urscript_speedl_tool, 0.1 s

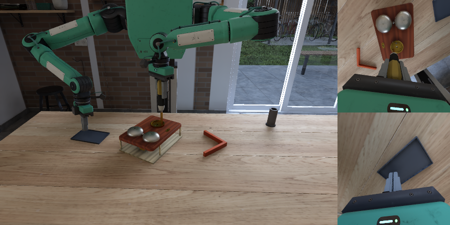R -399 501 889, -7 99 -7, 67 -1 -74, 2. L -32 319 848, 0 100 0, -63 1 78, 28. Base. Camera 537, 0 43 90, 100 1 0

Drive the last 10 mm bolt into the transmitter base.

speedl(in_tool([-0.006, 0.004, -0.009, -0.12, -0.15, -0.71]), a=5) # right
rq_move(255) # right
speedl(in_tool([0.000, 0.000, 0.000, 0.00, 0.00, 0.00]), a=5) # left
rq_move(255) # left
set_base([0.000, 0.000, 0.00])
